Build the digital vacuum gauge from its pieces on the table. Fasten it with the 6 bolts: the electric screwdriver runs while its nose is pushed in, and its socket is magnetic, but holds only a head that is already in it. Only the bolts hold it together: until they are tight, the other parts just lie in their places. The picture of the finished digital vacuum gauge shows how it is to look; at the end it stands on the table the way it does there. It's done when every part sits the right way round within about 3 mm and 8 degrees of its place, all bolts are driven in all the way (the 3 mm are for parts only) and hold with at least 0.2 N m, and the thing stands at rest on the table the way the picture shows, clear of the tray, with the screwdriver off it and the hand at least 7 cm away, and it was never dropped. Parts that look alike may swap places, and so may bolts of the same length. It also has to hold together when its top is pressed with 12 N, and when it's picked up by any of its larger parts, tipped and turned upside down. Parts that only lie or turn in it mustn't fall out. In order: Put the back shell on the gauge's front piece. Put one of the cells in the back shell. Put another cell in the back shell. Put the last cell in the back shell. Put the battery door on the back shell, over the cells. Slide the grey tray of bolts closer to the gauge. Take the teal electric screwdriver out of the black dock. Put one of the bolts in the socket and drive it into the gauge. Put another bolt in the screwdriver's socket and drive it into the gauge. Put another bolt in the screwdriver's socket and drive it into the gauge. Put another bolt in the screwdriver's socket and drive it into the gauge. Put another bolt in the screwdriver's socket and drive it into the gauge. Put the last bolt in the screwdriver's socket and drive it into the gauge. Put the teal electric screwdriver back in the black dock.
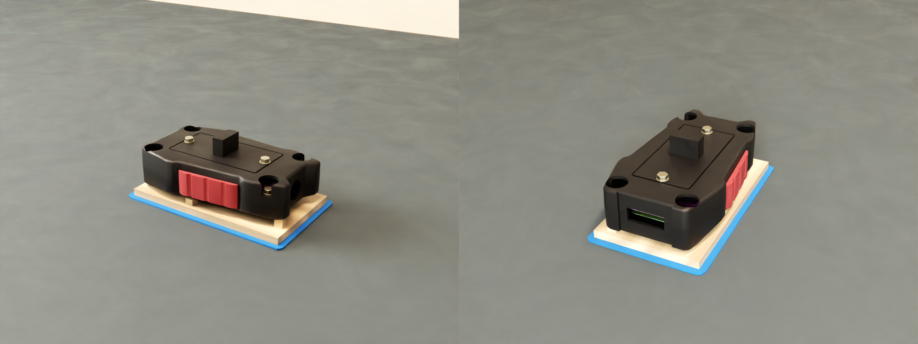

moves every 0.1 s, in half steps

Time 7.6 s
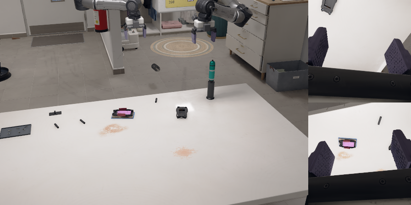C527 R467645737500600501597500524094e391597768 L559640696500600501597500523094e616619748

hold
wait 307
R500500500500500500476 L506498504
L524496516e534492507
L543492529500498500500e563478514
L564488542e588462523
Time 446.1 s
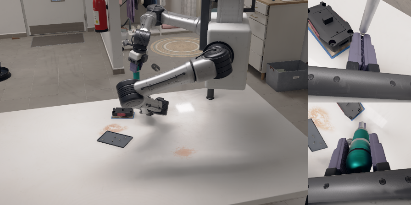C527 R469666668477596514555501583032e495614741 L471717666435529571574500568002e469655575

R501500502500530500500
R501500502500530500500
R501500502500530500500
R500500500500530500500
R500500500500530500500e495494489
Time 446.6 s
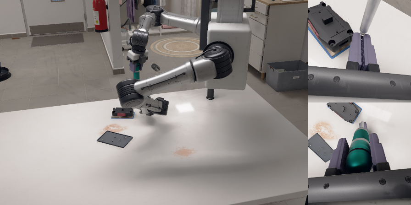C527 R469666668483596520576500565032e494615739 L471717666435529570574500568002e469655575

R500500500500524500500
hold
hold
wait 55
R500498500
R500492500
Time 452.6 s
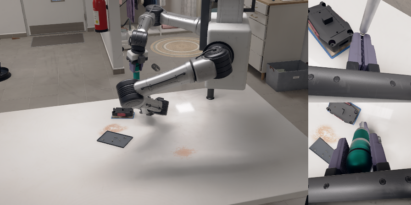C527 R469666668484596521581500559032e493614738 L471717666435529571574500568002e469655575

R500484500
R498480501
R498484501
hold
R500496500
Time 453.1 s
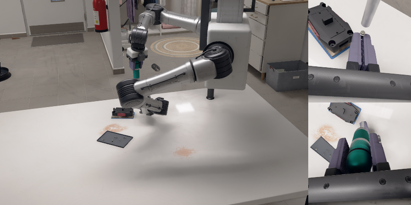C527 R469663668484596521581500559032e494612738 L471716666435528571574500568002e469655575

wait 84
R501500497
R504508494
R505512491
R502510495
R499506498
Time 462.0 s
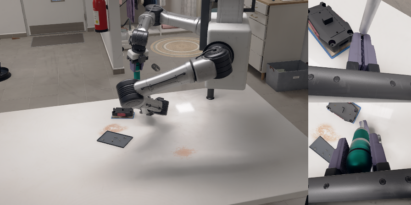C527 R470665667484596521581500559032e493613737 L471716666435528571574500568002e469655575

R500504500
R501504502
hold
hold
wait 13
R499498503
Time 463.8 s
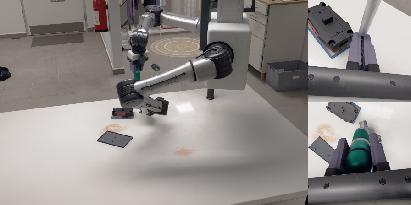C527 R470666667484596521581500559032e493614737 L471717666435529571574500568002e469655575

hold
R499498503
hold
R498498501
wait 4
R501498497500490500500
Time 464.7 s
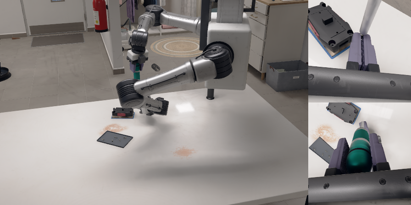C527 R470666668484596521581500559032e493614737 L471716666435528571574500568002e469655575

R501498497500476500500
R499498498500470500500
R497498499500470500500
R497498499500470500500
R499498498498470501500
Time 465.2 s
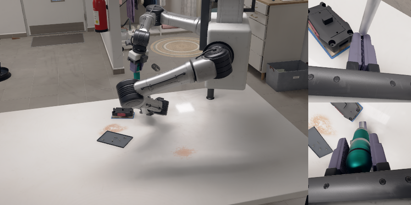C527 R470666667479596517564500577032e494614739 L471716666435528571574500568002e469655575

R499498498498470501500
R500498500500468500500
R500498500500468500500
R500498500500470500500
R499498498500470500500
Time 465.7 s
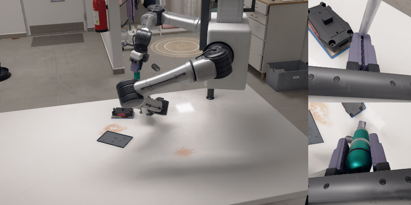C527 R470666667475596510539501592032e496615742 L471716666435528571574500568002e469655575

R499498498500470500500
R499498498500470500500e507494510
R499498498500470500500
R498498501500470500500
R500498500500468500500
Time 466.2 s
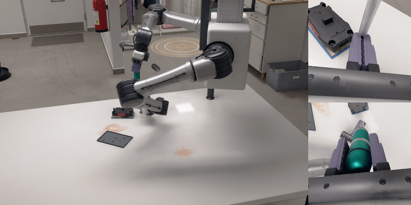C527 R469666667473596502512501599032e497615745 L471716666435528571574500568002e469655575

R499498498500468500500
R499498498500470500500
R499498498500470500500
R499498498500470500500
R500498500500484500500
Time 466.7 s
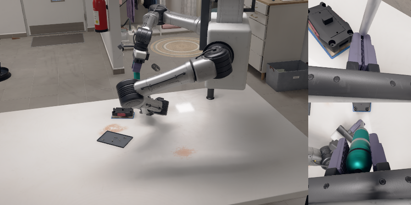C527 R469666666474596495483501598032e499616748 L471716666435528571574500568002e469655575

R500498500498504501500
R500500500500514500500
R500500500500518500500
R500500500500518500500
R502500499500518500500
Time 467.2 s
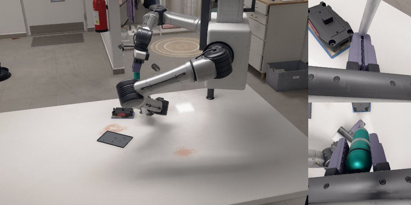C527 R469666666473596497493501600032e498616747 L471717666435529571574500568002e469655575

R500500500500506500500
R500498500500492500500
R498498501500490500500
hold
hold
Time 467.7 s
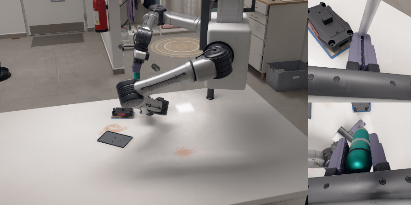C527 R469666666473596497492501600032e498616747 L471717666435529571574500568002e469655575

hold
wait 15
R500500500500504500500
R500500500500516500500
R500500500500526500500
R500500500500530500500
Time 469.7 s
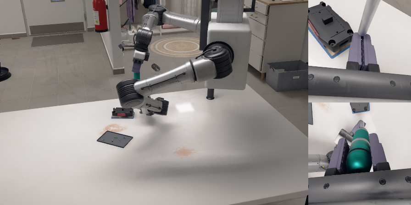C527 R469666666473596501505501600032e498616746 L471717666435529571574500568002e469655575

R499500503500532500500e495492489
R499500503500532500500
R501500502500530500500
R501500502500530500500
R501502502500530500500
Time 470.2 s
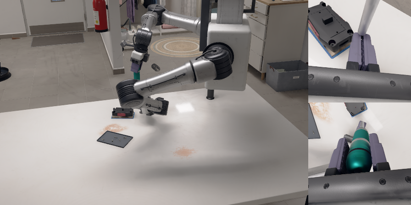C527 R469666667474596508534501594032e496614743 L471717666435529571574500568002e469655575

R501500502500530500500
R500500500499530498500
R500500500499532498500
R501500502500532500500
R501500502500530500500
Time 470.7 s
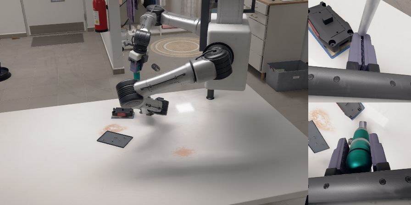C527 R470666667478596515559501581032e495614740 L471717666435529571574500568002e469655575

R501502502500530500500
R503500501500530500500
R503500501500530500500
R501500502500530500500
R501500502500532500500
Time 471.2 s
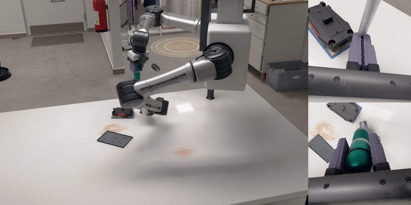C527 R470666668483596521579501561032e493615738 L471717666435529571574500568002e469655575

R501500502500532500500
R501500502500524500500e497494493
R500500500500506500500
R500500500500490500500
R499502498500482500500
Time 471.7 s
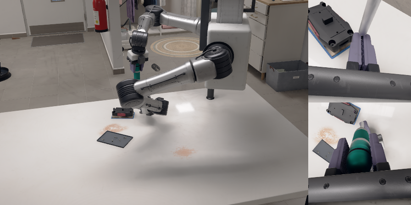C527 R470666668485596522584501554032e493614737 L471717666435529571574500568002e469655575

R497500499500482500500
R497498499500482500500
R497498499500486500500
R500498500500500500500
R500498500498512501500
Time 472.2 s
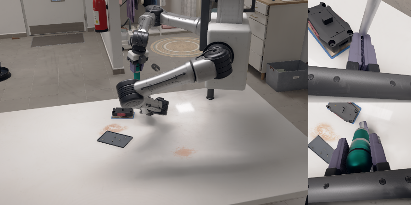C527 R470666668483596521579500561032e493614737 L471716666435528571574500568002e469655575

hold
hold
R500498500500500500500
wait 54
R501500502
hold
R501502502
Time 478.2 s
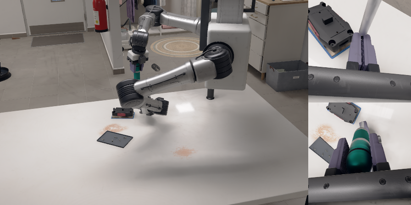C527 R470666668484596521581501559032e493614738 L471717666435529571574500568002e469655575

hold
hold
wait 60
R497500499500492500500
R497500499500482500500
R497500499500478500500
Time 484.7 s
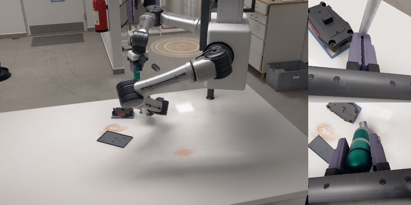C527 R470667668482596520577501564032e493615738 L471717666435529570574500568002e469655575

R498500501500478500500
R500500500500478500500
R500500500500478500500
R499498498500478500500
R501498497500478500500
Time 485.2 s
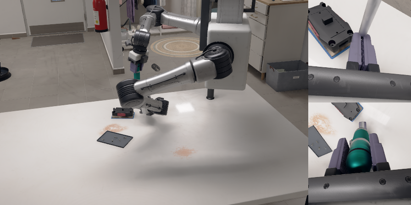C527 R470667668479596516563501578032e494615740 L471716666435528571574500568002e469655575

R501500497500478500500
R499500498499478498500
R497498499499478498500
R500498500500478500500
R500498500500478500500
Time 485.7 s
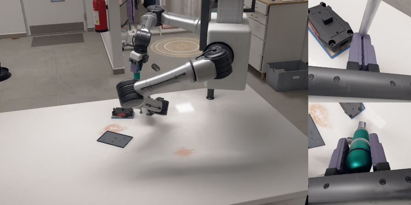C527 R470667667476596512545501589032e495615742 L471716666435528571574500568001e469655575

R500498500500478500500
R497498499499478498500
R497498499499478498500
R499498498500478500500e505494507
R500500500500478500500
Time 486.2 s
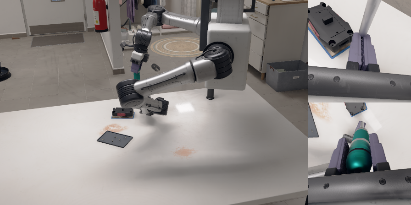C527 R469667667474596506526501597032e496615744 L471716666435528571574500568002e469655575

R500500500500480500500
R500498500500480500500
R499498498500478500500
R499500498500478500500
R502500499500478500500
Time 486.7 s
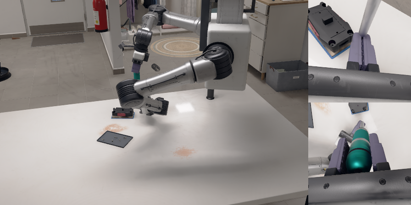C527 R469667667473596501506501600032e498615745 L471717666435529571574500568001e469655575

R500498500500478500500
R500498500500478500500
R500498500500478500500
R499498498500478500500
R499498498500480500500
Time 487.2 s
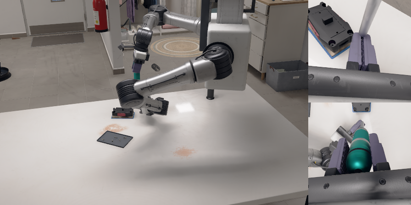C527 R469667666473596495485501599032e499616748 L471716666435529571574500568002e469655575

R499498498500492500500
R502498499500506500500
R500498500500514500500
R500500500497518499500
R500500500499518498500
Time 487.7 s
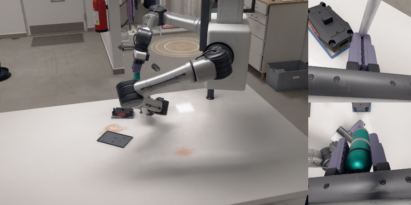C527 R469667666473596496490501599032e499616747 L471717666435529571574500568002e469655575

R500498500500516500500
R500498500500506500500
R500498500498492501500
R500498500499490498500
hold
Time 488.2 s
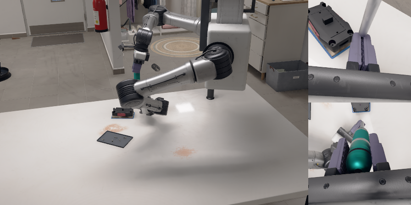C527 R469667666473596497492501600032e499616747 L471716666435528571574500568002e469655575

R500498500500498500500
hold
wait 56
R500496500
hold
hold
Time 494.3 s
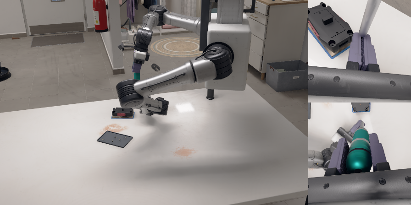C527 R469667666473596497491501600032e499616747 L471716666435528571574500568002e469655575

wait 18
L500502500500500500514
L500502500500500500509
hold
hold
hold
hold
hold
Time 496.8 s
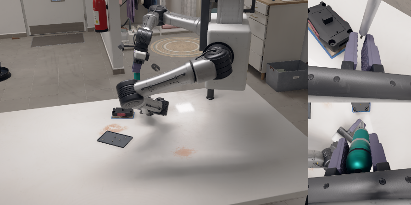C527 R469667666473596497491501600032e499616747 L471717666435528571574500568011e469655575

hold
hold
hold
hold
hold
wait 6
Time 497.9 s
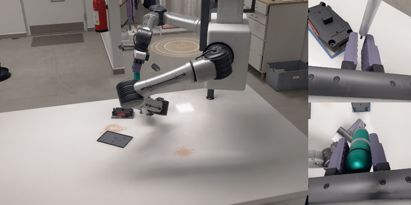C527 R469667666473596497491501600032e499616747 L471717666435528571574500568011e469655575

hold
hold
hold
hold
hold
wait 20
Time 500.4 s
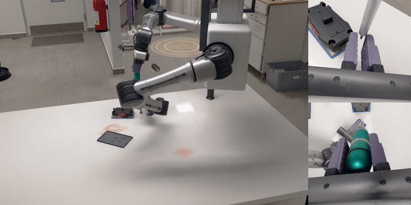C527 R469667666473596497491501600032e499616747 L471717666435528571574500568011e469655575

hold
hold
hold
hold
hold
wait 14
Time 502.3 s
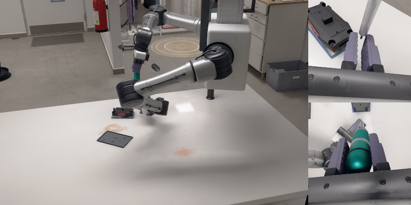C527 R469667666473596497491501600032e499616747 L471717666435528571574500568011e469655575

R500490500
R497480499e502484499
R475478498500498500500
R449486494500496500500
R430494489500494500500
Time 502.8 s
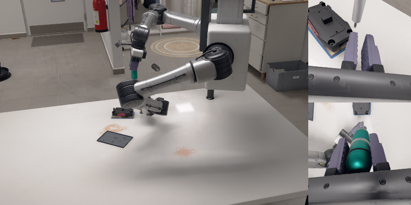C527 R464663666474596497490501599032e498614745 L472717666435528571574500568011e469655575

R421504484498492501500 L496498500500500500495
R421508484498492501500 L478494501e504498483
R422508486500492500500 L457486501497500499500e506502463
R423514488501492502500 L435484502497500497500e504500459
R429526487501492502500 L424488505496500495500
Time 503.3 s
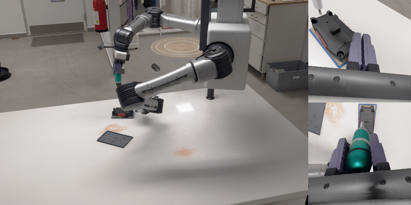C527 R443666662474596494483501598032e492617737 L463715666435530570574500568002e469655570

R451534493500494500500 L424490507497500497500
R477540497500496500500 L437498506
R495532498 L459506501497500499500
L482514499
L493514499
